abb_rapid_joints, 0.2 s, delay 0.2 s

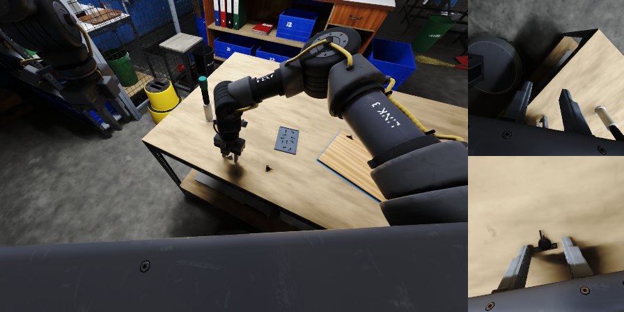R joints 96 -3 -116 92 -63 5 32, 479 -4 19, 0 0 -100, -47 -88 0, 46. L joints 136 39 -121 120 -73 30 72, 448 291 277, 0 1 -100, 100 -6 0, 40. Torso joints 656. Base. Camera 120 -3 578, 54 -3 -84, -5 -100 0
T_ROB_R: MoveAbsJ [96.0,-2.8,-116.3,91.6,-63.4,5.2,32.3], vmax, fine, tool0;
T_ROB_R: g_MoveTo 45.9;
T_ROB_L: MoveAbsJ [136.4,39.1,-121.3,119.8,-73.3,30.1,72.1], vmax, fine, tool0;
T_ROB_L: g_MoveTo 40.3;
Set_torso [655.6];
Set_base [0.0,0.0,0.0];

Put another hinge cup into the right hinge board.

T_ROB_R: MoveAbsJ [95.7,-3.0,-116.4,91.3,-63.3,5.0,31.9], vmax, fine, tool0;
T_ROB_R: g_MoveTo 5.9;
